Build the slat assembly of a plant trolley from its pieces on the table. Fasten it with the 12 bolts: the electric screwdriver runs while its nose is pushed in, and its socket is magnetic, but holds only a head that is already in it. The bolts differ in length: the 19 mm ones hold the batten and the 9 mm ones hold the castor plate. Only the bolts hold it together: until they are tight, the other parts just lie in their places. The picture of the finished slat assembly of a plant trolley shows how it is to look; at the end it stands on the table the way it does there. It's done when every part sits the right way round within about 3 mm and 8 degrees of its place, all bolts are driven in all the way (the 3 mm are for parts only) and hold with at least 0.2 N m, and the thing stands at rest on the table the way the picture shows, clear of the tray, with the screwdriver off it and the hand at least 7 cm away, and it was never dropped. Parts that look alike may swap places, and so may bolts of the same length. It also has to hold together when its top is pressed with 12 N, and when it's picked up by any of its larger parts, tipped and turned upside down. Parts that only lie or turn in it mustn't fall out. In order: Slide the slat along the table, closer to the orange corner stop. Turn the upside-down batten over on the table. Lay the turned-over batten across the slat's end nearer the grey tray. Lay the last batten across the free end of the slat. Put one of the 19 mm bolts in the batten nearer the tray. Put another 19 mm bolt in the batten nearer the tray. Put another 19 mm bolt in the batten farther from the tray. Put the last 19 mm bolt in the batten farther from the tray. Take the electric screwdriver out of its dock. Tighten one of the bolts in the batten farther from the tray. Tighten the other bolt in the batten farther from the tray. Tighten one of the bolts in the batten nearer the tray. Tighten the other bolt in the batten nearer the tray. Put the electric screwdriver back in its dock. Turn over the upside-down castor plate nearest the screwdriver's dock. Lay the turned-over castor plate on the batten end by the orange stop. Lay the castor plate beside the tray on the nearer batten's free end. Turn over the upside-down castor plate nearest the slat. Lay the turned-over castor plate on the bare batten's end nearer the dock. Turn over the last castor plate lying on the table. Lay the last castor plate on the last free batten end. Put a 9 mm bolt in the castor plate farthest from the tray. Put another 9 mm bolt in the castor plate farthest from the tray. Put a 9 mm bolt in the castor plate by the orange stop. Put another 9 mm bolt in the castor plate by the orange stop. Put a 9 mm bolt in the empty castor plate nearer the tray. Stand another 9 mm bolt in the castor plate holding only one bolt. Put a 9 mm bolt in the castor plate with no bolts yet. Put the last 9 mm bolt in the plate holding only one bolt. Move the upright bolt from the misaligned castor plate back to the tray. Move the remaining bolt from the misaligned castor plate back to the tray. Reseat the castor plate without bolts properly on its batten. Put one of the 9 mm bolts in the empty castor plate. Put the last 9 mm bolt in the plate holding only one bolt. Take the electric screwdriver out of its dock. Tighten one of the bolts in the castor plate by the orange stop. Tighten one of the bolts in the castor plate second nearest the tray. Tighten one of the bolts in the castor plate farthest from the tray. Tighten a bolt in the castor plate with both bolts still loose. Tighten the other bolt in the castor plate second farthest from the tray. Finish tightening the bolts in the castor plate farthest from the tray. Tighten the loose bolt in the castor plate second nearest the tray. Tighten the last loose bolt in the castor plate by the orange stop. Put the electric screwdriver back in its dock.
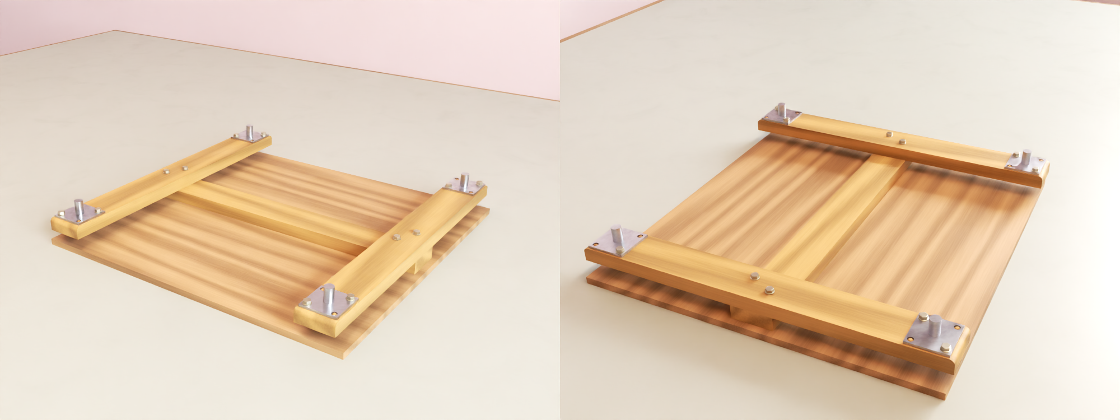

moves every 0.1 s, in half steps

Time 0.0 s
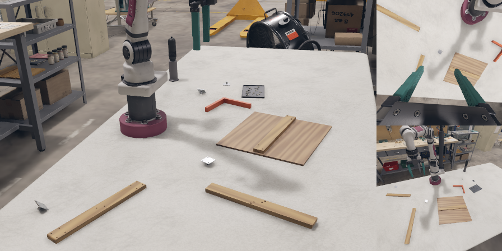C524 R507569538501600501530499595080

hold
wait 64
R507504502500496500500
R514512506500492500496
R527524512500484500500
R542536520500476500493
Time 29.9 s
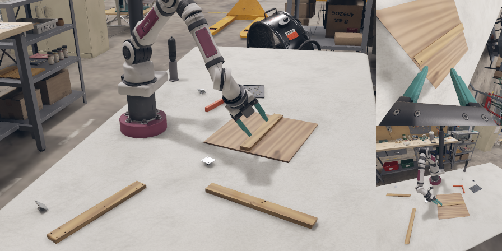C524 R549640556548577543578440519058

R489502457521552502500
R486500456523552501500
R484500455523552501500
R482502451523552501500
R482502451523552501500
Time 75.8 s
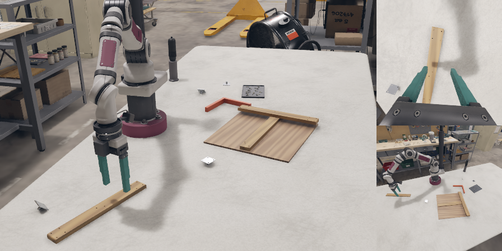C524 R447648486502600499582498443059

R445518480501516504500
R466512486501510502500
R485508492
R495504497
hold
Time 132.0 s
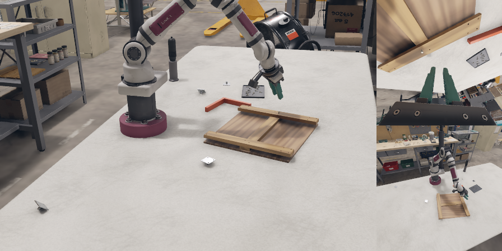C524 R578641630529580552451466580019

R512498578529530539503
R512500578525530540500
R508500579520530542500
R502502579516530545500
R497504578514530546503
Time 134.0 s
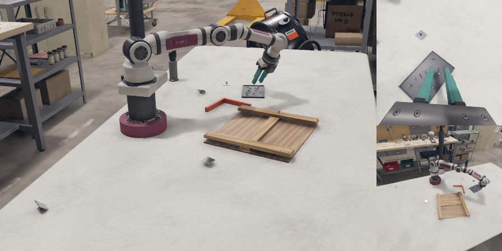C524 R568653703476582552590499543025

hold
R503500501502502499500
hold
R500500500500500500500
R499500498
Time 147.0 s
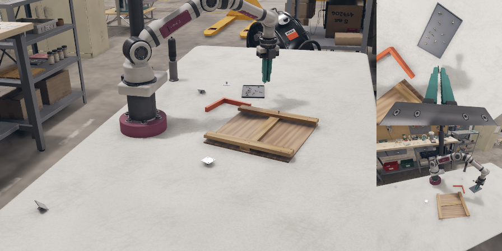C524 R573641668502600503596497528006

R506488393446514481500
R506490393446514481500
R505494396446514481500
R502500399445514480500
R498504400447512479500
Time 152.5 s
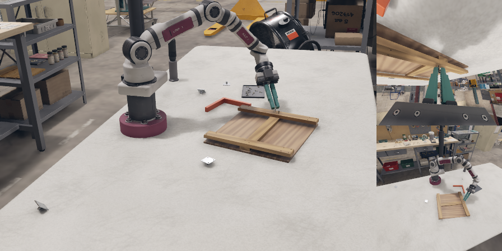C524 R575651621517567427599491514006

hold
hold
hold
R500502500
hold
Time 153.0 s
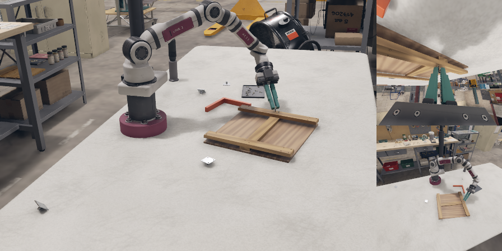C524 R575651621517567427599491514006

hold
hold
hold
hold
hold
R500502500
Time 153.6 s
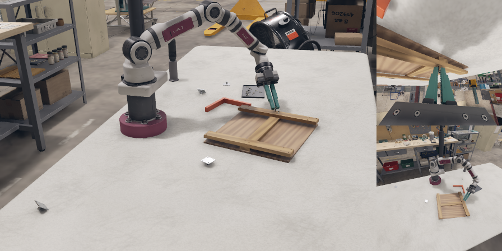C524 R575651621517567427599491514006

R500504500
R500504500
R500504500
hold
hold
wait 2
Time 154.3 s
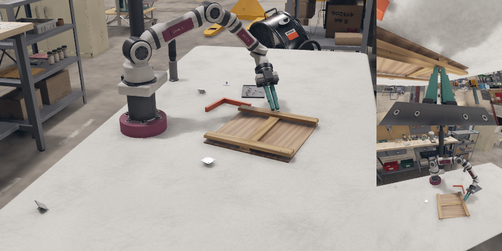C524 R575652621517567427599491514006

R500500500500500500515
R500500500500500500505
hold
hold
hold
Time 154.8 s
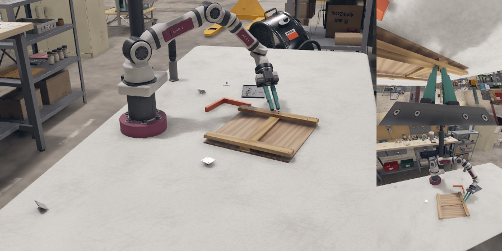C524 R575652621517567427599491514011

hold
hold
hold
hold
hold
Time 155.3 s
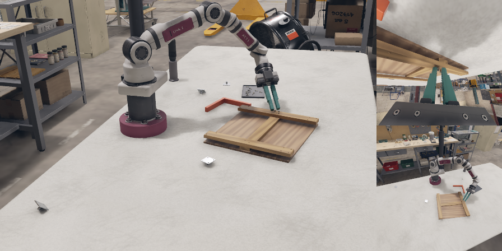C524 R575652621517567427599491514011

hold
hold
hold
hold
hold
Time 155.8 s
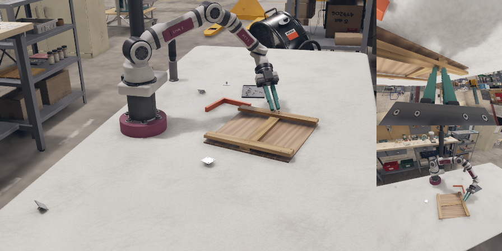C524 R575652621517567427599491514011

hold
hold
hold
hold
hold
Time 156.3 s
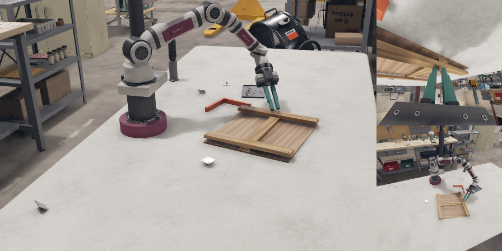C524 R575652621517567427599491514011

hold
hold
hold
hold
hold
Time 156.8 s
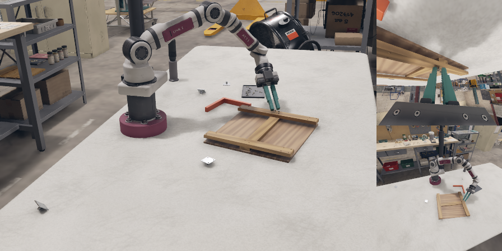C524 R575652621517567427599491514011

hold
hold
hold
hold
hold
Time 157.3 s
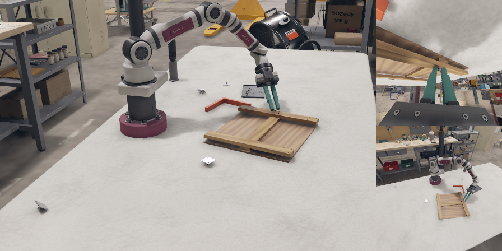C524 R575652621517567427599491514011

hold
hold
hold
hold
hold
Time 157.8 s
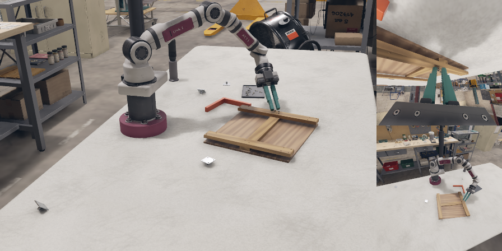C524 R575652621517567427599491514011

hold
hold
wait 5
R501498502
R499494504
R498486507
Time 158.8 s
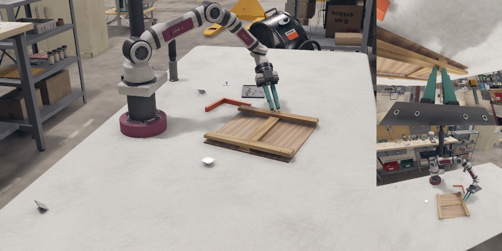C524 R575652622517567427599491514011

R497480509
R497472518504502499500
R496468528508504500503
R494470546516510499500
R491476564526514496505
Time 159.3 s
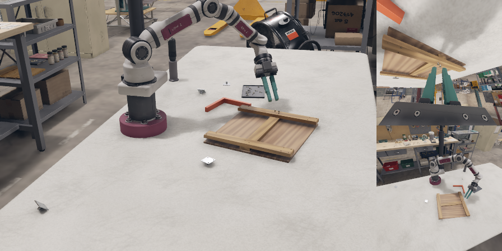C524 R573644628515571431599489510014

R488488581534518495500
R488496594539522496504
R486504601541524498500
R484510602541524498504
R484516602541524498500
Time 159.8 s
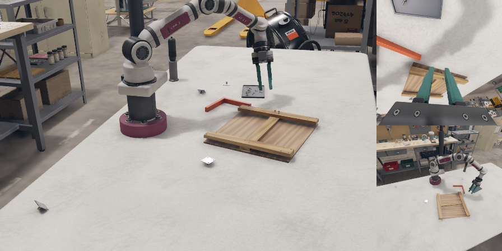C524 R569644653506590457598487487027

R484520602541524498503
R484524602539522498500
R483526600539522498500
R485526591535520499500
R487526578532518501500
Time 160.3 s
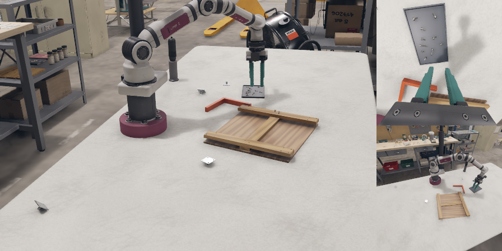C524 R564649679502599487593494464030

R490522556523514501500
R494516533517510501505
R497508518
hold
hold
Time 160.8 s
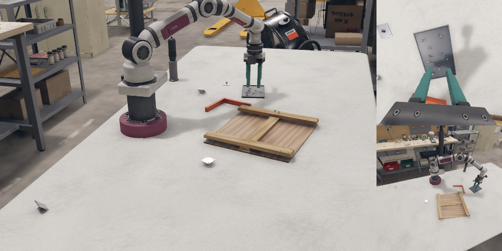C524 R563653687500600500590500457035

hold
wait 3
R500502500500500500503
hold
R500500500
R500498500500500500495
